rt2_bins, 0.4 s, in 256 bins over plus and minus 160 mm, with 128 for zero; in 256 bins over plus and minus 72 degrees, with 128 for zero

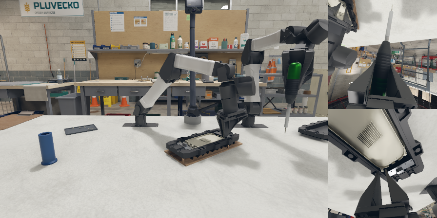R 335 82 55, -4 25 -97, -99 -15 0, 17. L 405 275 254, 60 -56 -57, 68 73 0, 35. Camera 1019 -143 312, -97 -3 -22, -3 100 0

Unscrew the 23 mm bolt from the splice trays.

0 128 127 127 127 128 61 198 128 128 128 128 128 128 170
